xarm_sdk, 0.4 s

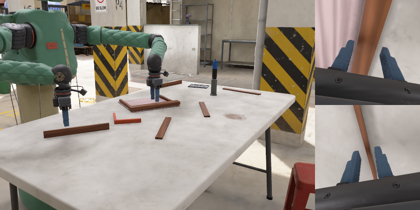R 727 -407 59, 0 0 -100, 85 -53 0, 26. L 802 150 62, 0 1 -100, 88 -48 0, 48. Base. Camera 1755 -1153 470, -56 78 -27, 81 58 0
right.set_servo_cartesian([727.1, -406.7, 58.8, -180.0, -0.2, 58.0])
right.set_gripper_position(204)
left.set_servo_cartesian([801.8, 149.6, 61.7, 179.9, -0.4, 61.5])
left.set_gripper_position(375)
base.move(0.0, 0.0, 0.0)

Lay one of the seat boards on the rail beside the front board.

right.set_servo_cartesian([726.7, -405.7, 28.0, -180.1, -0.2, 58.0])
left.set_servo_cartesian([801.6, 148.9, 77.4, 180.1, -0.4, 61.5])
